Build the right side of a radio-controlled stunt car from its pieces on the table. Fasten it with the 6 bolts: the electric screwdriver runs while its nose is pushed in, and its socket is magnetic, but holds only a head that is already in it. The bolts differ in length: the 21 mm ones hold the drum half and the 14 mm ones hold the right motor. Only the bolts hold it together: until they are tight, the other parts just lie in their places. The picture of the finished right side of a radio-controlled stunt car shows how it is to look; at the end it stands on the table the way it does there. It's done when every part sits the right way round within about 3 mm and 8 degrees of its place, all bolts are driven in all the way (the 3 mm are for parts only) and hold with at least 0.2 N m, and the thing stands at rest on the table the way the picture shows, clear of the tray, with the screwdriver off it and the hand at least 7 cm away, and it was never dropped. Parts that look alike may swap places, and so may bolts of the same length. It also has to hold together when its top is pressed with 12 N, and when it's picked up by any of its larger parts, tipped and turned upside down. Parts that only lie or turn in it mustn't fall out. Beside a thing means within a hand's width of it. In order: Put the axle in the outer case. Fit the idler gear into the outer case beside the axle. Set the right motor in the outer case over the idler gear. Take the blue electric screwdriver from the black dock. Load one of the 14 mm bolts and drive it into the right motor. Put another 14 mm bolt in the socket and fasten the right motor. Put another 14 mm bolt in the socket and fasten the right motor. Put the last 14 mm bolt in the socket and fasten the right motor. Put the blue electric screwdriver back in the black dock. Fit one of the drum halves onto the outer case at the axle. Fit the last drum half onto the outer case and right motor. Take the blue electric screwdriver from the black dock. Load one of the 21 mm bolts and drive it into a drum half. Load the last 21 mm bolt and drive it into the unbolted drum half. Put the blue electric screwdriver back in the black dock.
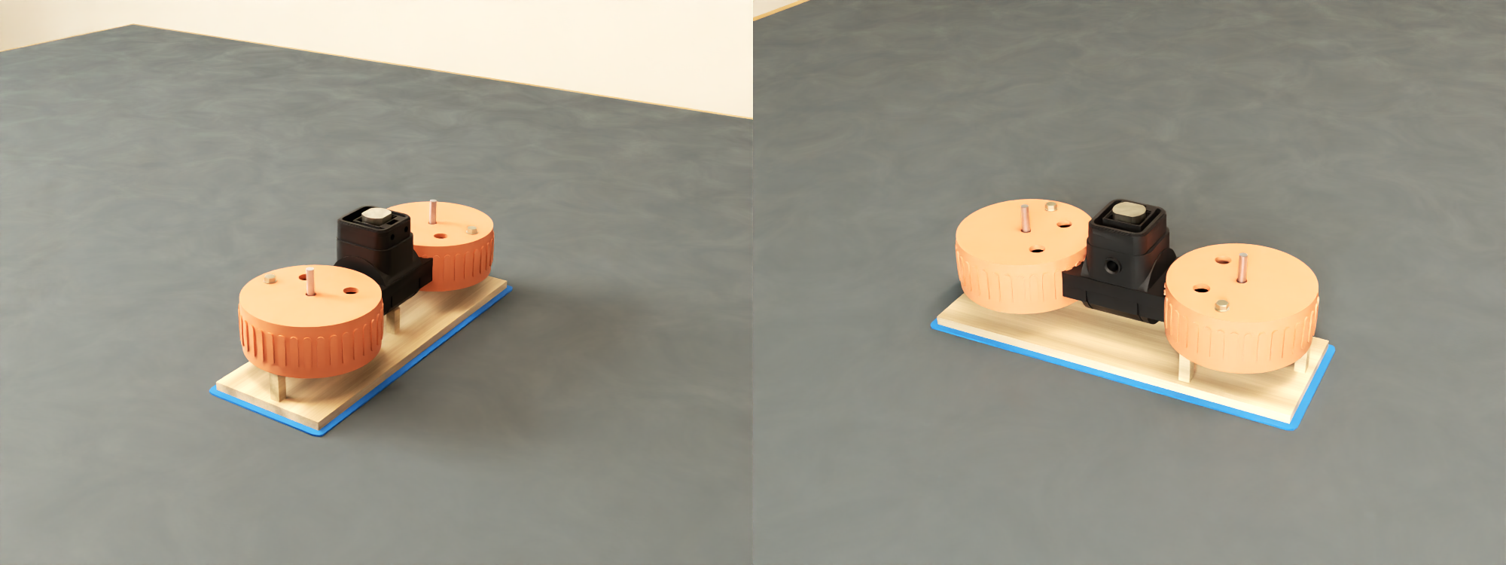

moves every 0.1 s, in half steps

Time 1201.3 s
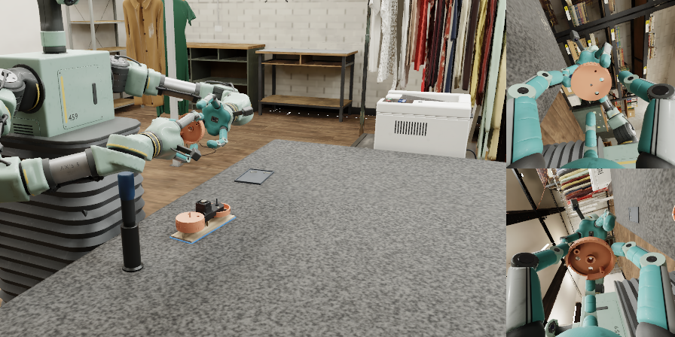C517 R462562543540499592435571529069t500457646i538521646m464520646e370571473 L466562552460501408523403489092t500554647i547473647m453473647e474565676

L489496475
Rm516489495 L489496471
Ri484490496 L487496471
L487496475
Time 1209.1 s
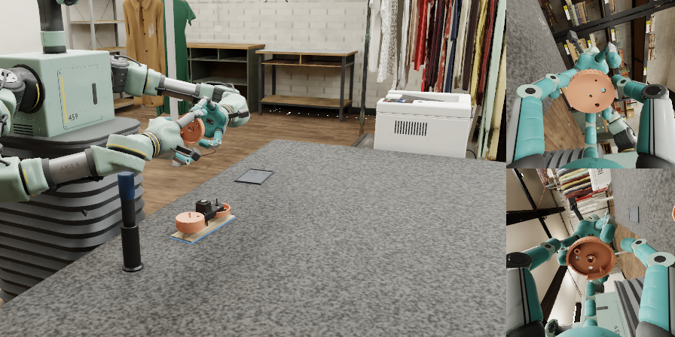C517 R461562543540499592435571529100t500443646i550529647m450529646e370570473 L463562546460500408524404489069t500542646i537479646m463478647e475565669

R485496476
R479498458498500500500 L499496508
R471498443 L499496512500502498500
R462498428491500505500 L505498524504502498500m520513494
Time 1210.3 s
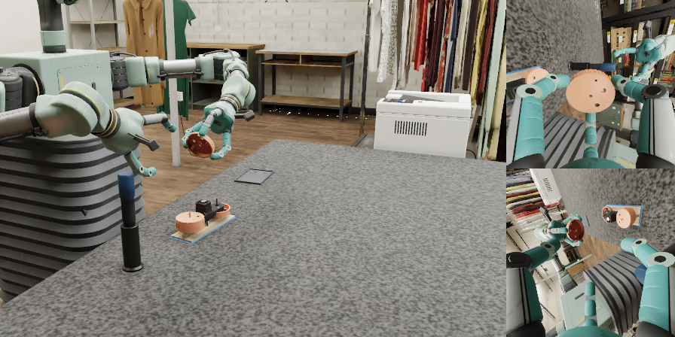C517 R444564512534552578420560494100t500442646i550529647m450529646e355548465 L468577560463549421517420443069t500542646i537479646m463479647e477534675

R448500431419500535500 L523582558598484475500
R448502433419500535500 L523584558598480473500
R448504435419500535500 L525584558597478471500i481511495e464378359
R449504437421500535500 L524584556593478469500e470424357
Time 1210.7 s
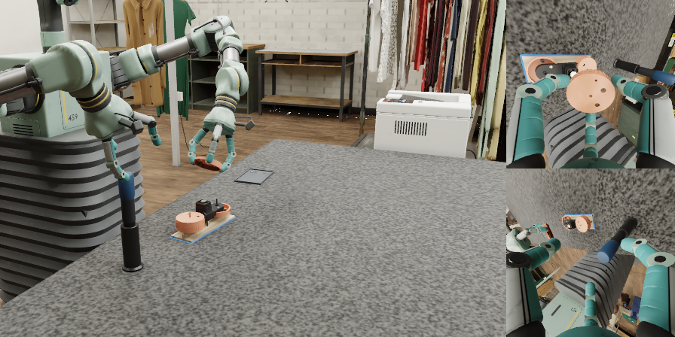C517 R436566501521585549411537473100t500442646i550529647m450529646e356536466 L472591569478585453516456412068t500542646i536479646m463479647e472509659

R449504439423500533500 L522586552585478468500e478470362
R456502447431500530500 L517586540571482472500e490508380
R463502456439500527500 L511584529556486476500e501538401
R472500469454498521500 L504576518536492484500e511558434
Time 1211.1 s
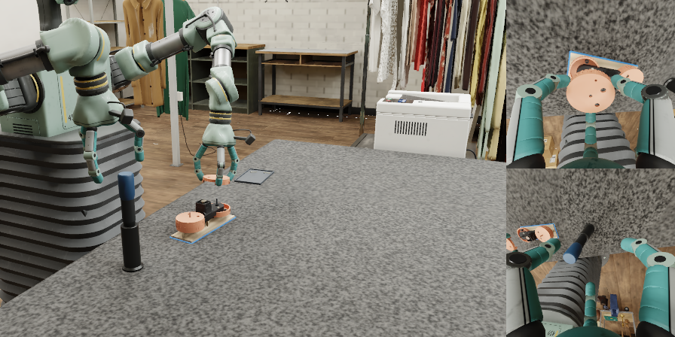C517 R428567490506599514407511465100t500442646i550529647m450529646e359527467 L476605577494599490522492403068t500542646i536479646m463479647e470506641

R480500480467498514500 L501566510e516564462
R489498489 L498550504e516558484
R494498497490500503500 L498534504504498498500
hold
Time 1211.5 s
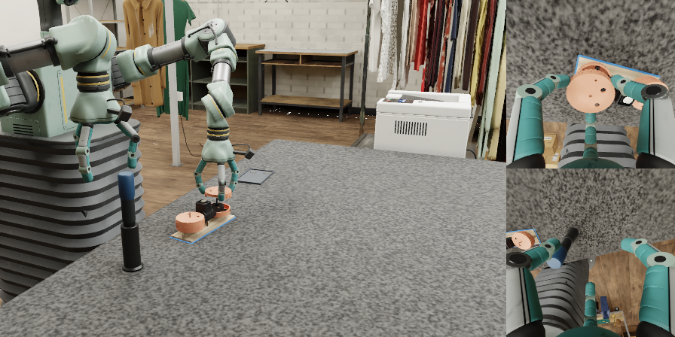C517 R426567487500600500407500463100t500442646i550529647m450529646e360523468 L476614578498600499523500403068t500542646i536479646m463479647e472514637

Le508520499
hold
hold
L498500502
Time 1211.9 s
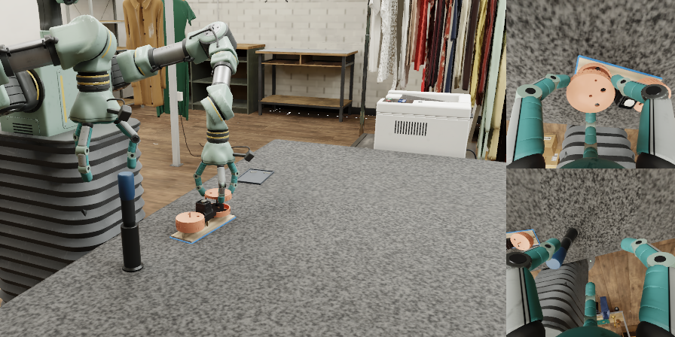C517 R426567487500600500407500464100t500442646i550529647m450529646e360523468 L476615578499600500524500403068t500542646i536479646m463479647e473516637

hold
R498496502
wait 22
Li482512495
hold
hold
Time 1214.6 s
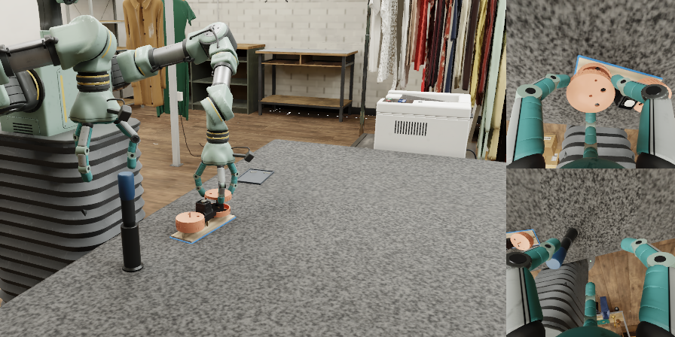C517 R426567487500600500407500464100t500442646i550529647m450529646e360523468 L476615578499600500524500403068t500542646i536479646m463479647e473516637

Li481511495
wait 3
L498500502
L496504500
L494510497500502498500
L493512495
L496510496
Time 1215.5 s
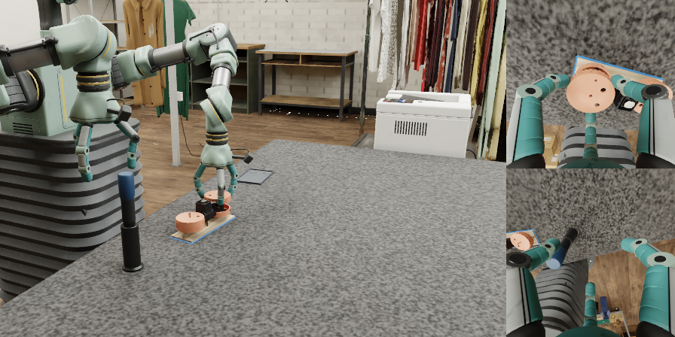C517 R426567487500600500407500464100t500442646i550529647m450529646e360523468 L476617578499600500523500403068t500542646i536479646m463479647e473517636

L498506498
hold
L498502502
L496502504
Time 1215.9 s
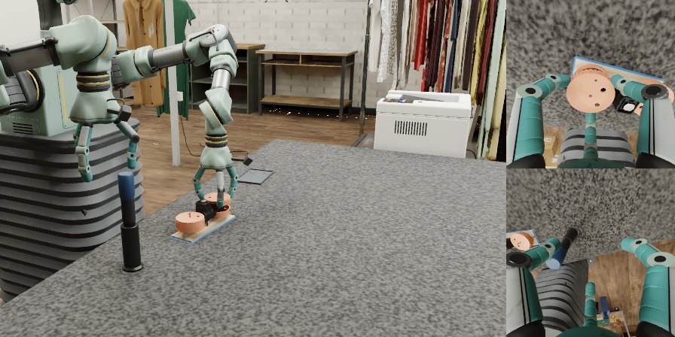C517 R426567487500600500407500464100t500442646i550529647m450529646e360523468 L476618577500600500523500403068t500542646i536479646m463479647e473517635

hold
hold
L496500502
Lm520512494
L498500500
